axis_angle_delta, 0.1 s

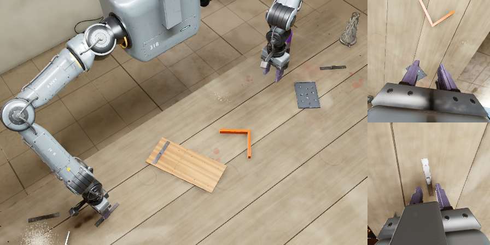R 277 -509 46, -1 0 -100, 97 24 -1, 36. L 319 295 285, 0 0 -100, -99 -14 0, 48. Base. Camera 1068 -576 1563, -50 30 -81, 59 80 -7

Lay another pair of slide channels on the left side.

right position: 0.0 0.0 0.0
left position: 0.0 4.6 -2.2; rotation: 0.00 0.00 1.00 14.5
base: 0.0 0.0 0.0
